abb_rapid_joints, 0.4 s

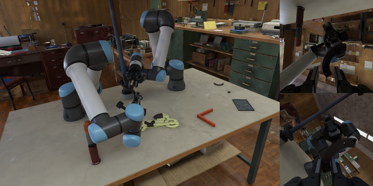R joints 7 45 78 14 55 -72, 437 -102 981, -84 48 25, 43 30 85, 17. L joints 54 19 126 219 113 11, 380 -94 1035, 84 -48 -26, 48 87 -7, 30. Camera 1285 -443 1445, -83 35 -44, 42 90 -7
T_ROB_R: MoveAbsJ [6.8,44.8,77.6,14.3,55.1,-72.4], vmax, fine, tool0;
T_ROB_R: g_MoveTo 16.6;
T_ROB_L: MoveAbsJ [54.3,19.1,126.4,219.2,113.0,10.8], vmax, fine, tool0;
T_ROB_L: g_MoveTo 29.6;

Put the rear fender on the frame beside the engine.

T_ROB_R: g_MoveTo 0.0;
T_ROB_L: MoveAbsJ [53.4,21.0,124.3,219.1,112.1,10.5], vmax, fine, tool0;
